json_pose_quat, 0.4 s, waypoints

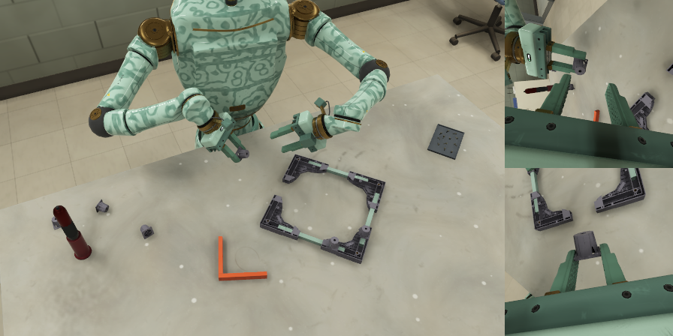R 474 -65 150, 25 53 -81, 79 -60 -15, 32. L 515 50 211, -35 -74 -58, 24 52 -82, 50. Base. Camera 1338 -238 1086, -64 16 -75, 24 97 0
{"right": {"position": [0.474, -0.065, 0.150], "rotation": [0.197, -0.862, -0.402, -0.238], "gripper": 0.032}, "left": {"position": [0.515, 0.050, 0.211], "rotation": [0.102, -0.192, -0.867, 0.449], "gripper": 0.050}, "base": [0.000, 0.000, 0.000]}

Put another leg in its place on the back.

{"right": {"position": [0.487, -0.007, 0.167], "rotation": [0.199, -0.786, -0.494, -0.314], "gripper": 0.000}, "left": {"position": [0.514, 0.048, 0.209], "rotation": [0.100, -0.193, -0.867, 0.449]}}
